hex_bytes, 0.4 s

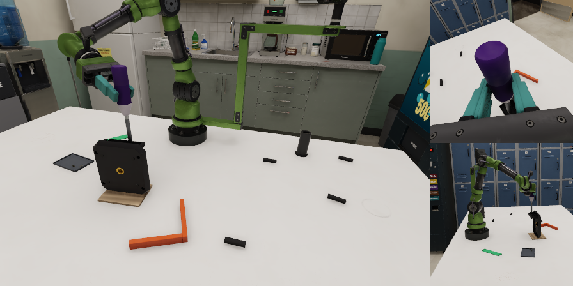R -232 169 582, 72 45 -52, -58 0 -81, 35. Camera 468, 1 47 89, 100 -3 0

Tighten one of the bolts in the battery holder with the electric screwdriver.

7E87FE805800800800BAB
